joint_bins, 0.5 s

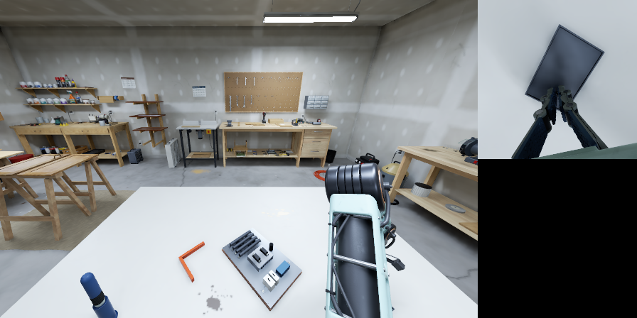R joints 17 47 -31 99 33 44 46, 418 -329 31, -1 0 -100, -93 36 1, 6. Torso joints 307. Base. Camera 13 135 721, 93 0 -37, 0 -100 0

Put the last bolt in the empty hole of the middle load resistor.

130 131 130 129 131 124 127 11 128 128 128 128
